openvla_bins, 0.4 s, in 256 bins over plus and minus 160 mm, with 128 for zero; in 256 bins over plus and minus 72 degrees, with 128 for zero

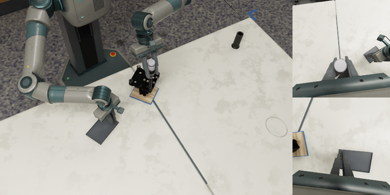R -169 107 1495, 7 44 89, -62 72 -31, 10. L 26 -109 1359, 16 75 64, -86 43 -28, 33. Base. Camera 2128, 1 -53 -85

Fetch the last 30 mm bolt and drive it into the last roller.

130 134 137 128 128 129 20 128 130 129 128 128 128 35 128 128 128
